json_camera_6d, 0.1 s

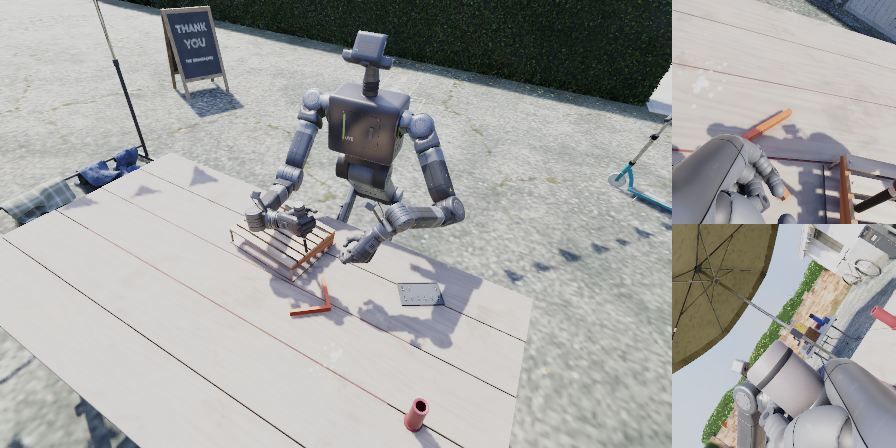R -53 -38 1119, 92 -34 17, 35 55 -76, 0, tips 36 64 103, 20 35 72, 5 34 73, -9 29 69, -21 28 68. L 19 86 1142, -66 13 74, 33 -83 44, 7, tips 17 -31 107, 18 -63 107, 6 -44 74, -10 -40 66, -21 -39 59. Base. Camera 948, 5 -76 -65
{"right": {"position": [-0.053, -0.038, 1.119], "rotation": [-0.163, -0.762, -0.627, 0.346, 0.551, -0.760], "gripper": 0.000, "thumb": [0.036, 0.064, 0.103], "index": [0.020, 0.035, 0.072], "middle": [0.005, 0.034, 0.073], "ring": [-0.009, 0.029, 0.069], "little": [-0.021, 0.028, 0.068]}, "left": {"position": [0.019, 0.086, 1.142], "rotation": [-0.678, -0.537, -0.501, 0.332, -0.833, 0.443], "gripper": 0.007, "thumb": [0.017, -0.031, 0.107], "index": [0.018, -0.063, 0.107], "middle": [0.006, -0.044, 0.074], "ring": [-0.010, -0.040, 0.066], "little": [-0.021, -0.039, 0.059]}, "base": [0.000, 0.000, 0.000]}

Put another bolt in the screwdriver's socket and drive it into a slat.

{"right": {"position": [-0.065, -0.021, 1.096], "rotation": [-0.237, -0.638, -0.733, 0.329, 0.657, -0.679], "gripper": 0.000, "thumb": [0.034, 0.074, 0.097], "index": [0.023, 0.045, 0.055], "middle": [0.005, 0.041, 0.051], "ring": [-0.010, 0.043, 0.051], "little": [-0.022, 0.039, 0.048]}, "left": {"position": [0.065, 0.100, 1.135], "rotation": [-0.718, -0.586, -0.377, 0.385, -0.785, 0.486], "gripper": 0.007, "thumb": [0.017, -0.031, 0.107], "index": [0.018, -0.063, 0.107], "middle": [0.006, -0.044, 0.073], "ring": [-0.010, -0.041, 0.066], "little": [-0.021, -0.039, 0.059]}, "base": [0.000, 0.000, 0.000]}
